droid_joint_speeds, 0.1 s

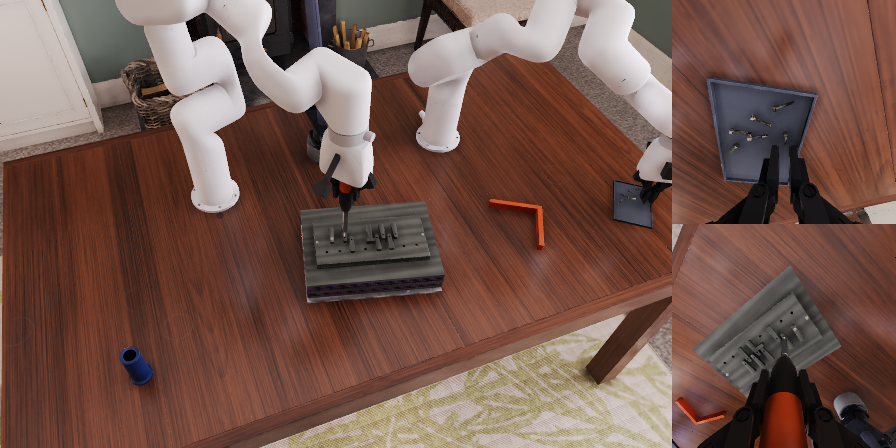R joints 21 -14 15 127 4 67 86, 380 -86 1015, 1 -1 -100, -78 -62 0, 30. L joints -7 43 -46 102 49 53 73, 479 722 804, 13 -8 -99, 50 87 0, 10. Camera 1114 -387 1861, -60 23 -77, 35 94 1

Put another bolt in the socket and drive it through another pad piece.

[0.00, 0.00, 0.00, 0.00, 0.00, 0.00, 0.00, 1.00, -0.02, 0.04, 0.04, 0.00, 0.03, -0.04, -0.02, 0.89]
